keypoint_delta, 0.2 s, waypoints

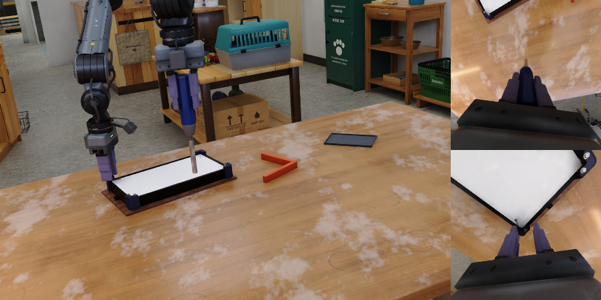R -367 522 1311, -1 100 -1, -12 -1 -99, 31. L -109 277 1058, 0 100 -1, 100 0 -4, 30. Base. Camera 583, -3 35 94, 100 10 0

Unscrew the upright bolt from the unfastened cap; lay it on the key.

R500500500508500498492500501 L500499500470500501529500498
